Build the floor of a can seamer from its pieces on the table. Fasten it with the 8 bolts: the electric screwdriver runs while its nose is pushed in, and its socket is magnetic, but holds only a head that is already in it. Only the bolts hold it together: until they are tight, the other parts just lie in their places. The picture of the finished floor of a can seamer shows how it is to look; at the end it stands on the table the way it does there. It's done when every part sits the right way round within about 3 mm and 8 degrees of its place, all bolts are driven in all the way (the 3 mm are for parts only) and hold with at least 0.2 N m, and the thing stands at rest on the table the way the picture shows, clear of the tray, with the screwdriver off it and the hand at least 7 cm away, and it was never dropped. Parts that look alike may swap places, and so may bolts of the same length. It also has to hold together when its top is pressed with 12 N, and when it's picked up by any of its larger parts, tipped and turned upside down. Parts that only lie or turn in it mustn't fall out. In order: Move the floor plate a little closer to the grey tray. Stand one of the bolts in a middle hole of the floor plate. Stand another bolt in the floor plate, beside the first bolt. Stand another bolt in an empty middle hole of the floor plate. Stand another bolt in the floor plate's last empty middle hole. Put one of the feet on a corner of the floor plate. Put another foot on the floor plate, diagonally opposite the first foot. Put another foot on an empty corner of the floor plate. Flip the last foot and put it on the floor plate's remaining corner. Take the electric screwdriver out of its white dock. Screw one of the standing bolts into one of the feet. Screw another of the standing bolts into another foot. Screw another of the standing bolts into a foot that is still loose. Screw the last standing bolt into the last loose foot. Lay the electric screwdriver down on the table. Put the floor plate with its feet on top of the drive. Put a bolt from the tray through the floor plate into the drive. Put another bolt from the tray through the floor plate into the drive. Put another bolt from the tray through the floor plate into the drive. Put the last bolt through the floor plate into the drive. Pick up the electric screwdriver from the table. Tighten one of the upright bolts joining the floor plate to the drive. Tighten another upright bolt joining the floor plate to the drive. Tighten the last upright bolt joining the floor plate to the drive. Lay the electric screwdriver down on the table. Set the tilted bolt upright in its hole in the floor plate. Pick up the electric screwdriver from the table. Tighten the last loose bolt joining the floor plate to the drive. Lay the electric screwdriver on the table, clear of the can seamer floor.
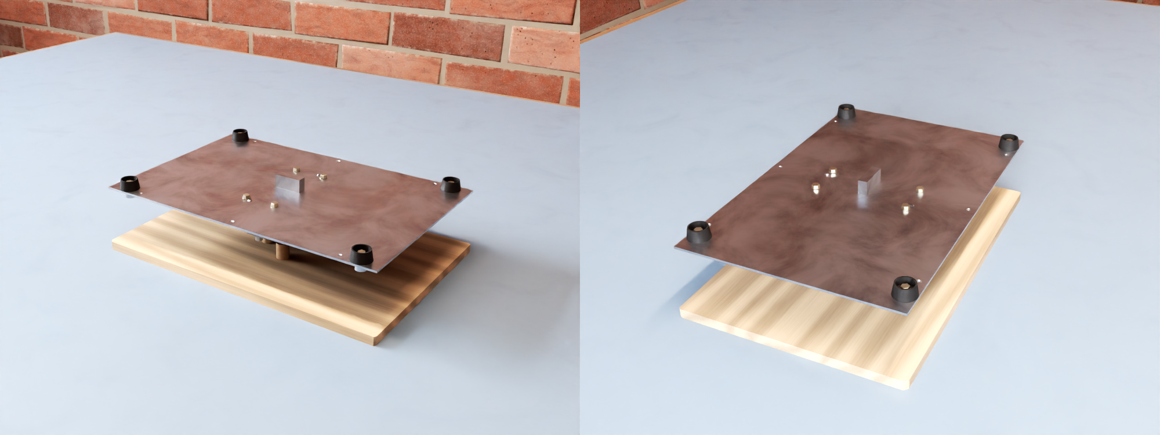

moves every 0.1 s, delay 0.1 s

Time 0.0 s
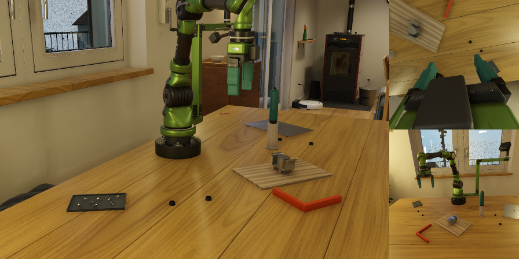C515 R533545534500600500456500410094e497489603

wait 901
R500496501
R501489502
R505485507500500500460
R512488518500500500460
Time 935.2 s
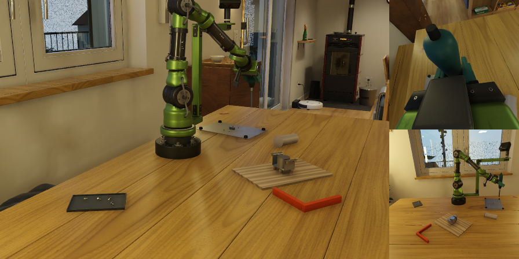C515 R564562704537554576591497458035e489486625

R483518508500481500500
R484517508501481500500
R485517507501482501500
R486517507500484501500e525506507
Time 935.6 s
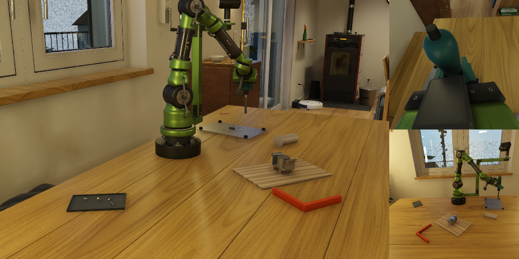C515 R556570707513553583599498486035e498487629

R487516507500485501500
R489516505500487501500
R490518506500490500500
R492517506501494500500
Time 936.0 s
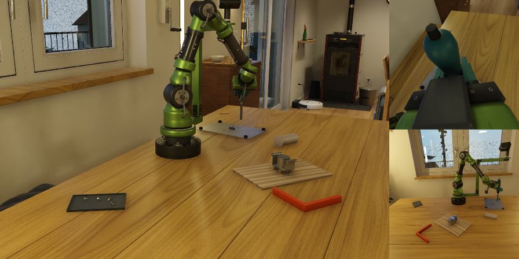C515 R551578710494554584600499507035e508490633

R495514505500497500500
R497509502
hold
hold
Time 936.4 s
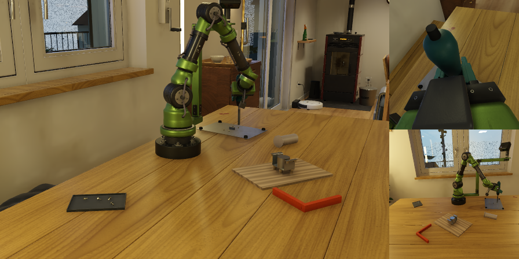C515 R549583712491553584599499511035e514492635

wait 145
R500500500
R499501501
R499503501
R499504500
R499504500
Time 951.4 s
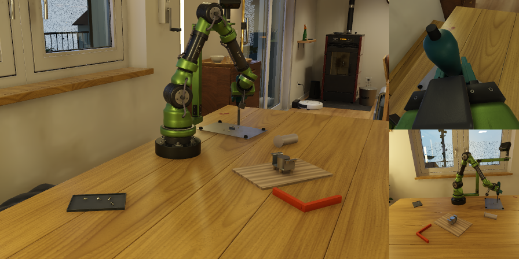C515 R549584712491554584599499511035e514492636

R500503500
hold
hold
hold
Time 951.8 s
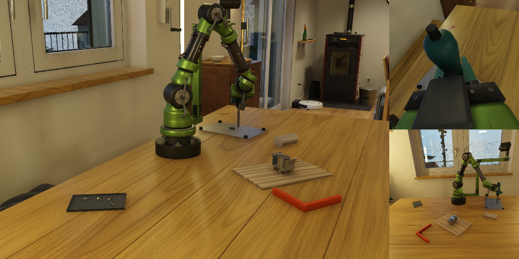C515 R549585712491554584599499511035e515493636

R500500500
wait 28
R500500499
R500501499
R500501500
R500501500
